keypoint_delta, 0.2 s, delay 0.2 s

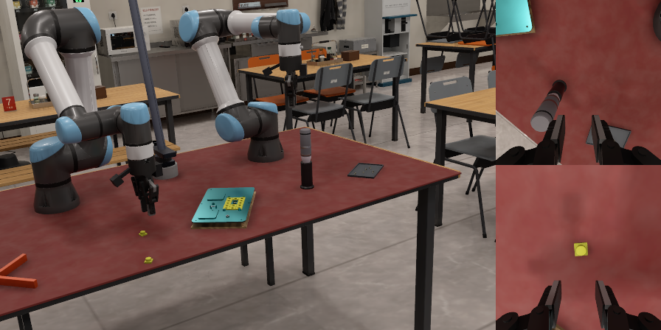R -328 581 1520, 1 100 0, -58 1 81, 36. L 128 372 1904, 1 100 -1, 20 1 98, 28. Camera 1427, -2 30 95, 100 6 0

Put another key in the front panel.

R479526490502501501496501497 L500500500500500500500500500
